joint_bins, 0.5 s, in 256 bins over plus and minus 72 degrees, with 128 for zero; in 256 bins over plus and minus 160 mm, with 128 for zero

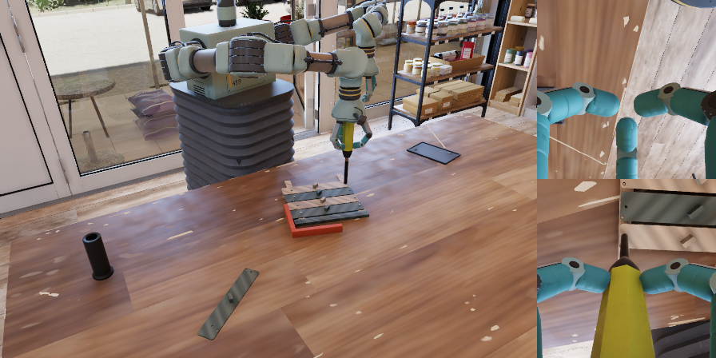R joints 103 5 -106 80 -104 94 13, 519 31 133, 0 -2 -100, -86 -51 0, 25, tips 0 -22 132, 18 10 132, -15 11 131. L joints 113 64 -106 129 -113 106 -122, 369 296 173, 0 -1 -100, -88 -47 0, 15, tips 0 15 132, 13 -8 133, -14 -8 133. Torso joints 285. Base. Camera 1198 -836 654, -67 56 -49, 66 75 -5

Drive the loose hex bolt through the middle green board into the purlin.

123 138 133 126 134 124 119 18 128 128 128 128 128 128 128 128 128 128 128 128 128 128 128 128 27 128 128 128 128 128 128 128 128 128 128 128 128 128
